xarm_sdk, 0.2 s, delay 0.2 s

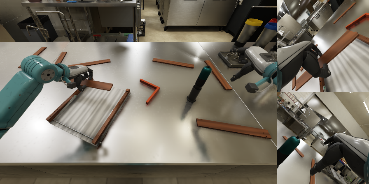R 587 -380 221, 64 -1 -77, 77 0 64, 72, tips 15 -12 123, 15 105 124, 6 44 75. L 603 245 97, 13 -5 -99, -95 29 -14, 20, tips 17 -22 107, 17 -70 107, 6 -45 63. Base. Head 0 48. Camera 192 0 496, 67 0 -74, 0 -100 0
right.set_servo_cartesian([586.9, -380.1, 221.0, 140.1, 0.2, 89.7])
right.set_gripper_position(638)
right.move_thumb(15.1, -12.4, 122.9)
right.move_index(14.9, 105.4, 123.7)
right.move_middle(5.9, 43.7, 74.5)
left.set_servo_cartesian([602.6, 244.6, 97.4, -171.8, -0.5, -107.2])
left.set_gripper_position(180)
left.move_thumb(17.0, -22.1, 106.9)
left.move_index(16.9, -69.8, 107.3)
left.move_middle(6.0, -45.0, 62.6)
base.move(0.0, 0.0, 0.0)
head.move(-0.1, 48.1)

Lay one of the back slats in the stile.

right.set_servo_cartesian([587.0, -380.2, 220.8, 140.1, 0.1, 89.7])
right.set_gripper_position(636)
right.move_thumb(15.2, -12.0, 123.5)
right.move_index(14.8, 105.5, 124.1)
right.move_middle(5.9, 43.7, 74.4)
left.set_servo_cartesian([625.4, 176.1, 73.6, -170.1, -0.2, -112.2])
left.set_gripper_position(48)
left.move_thumb(17.4, -31.6, 103.9)
left.move_index(18.2, -60.0, 103.7)
left.move_middle(6.0, -45.0, 62.5)
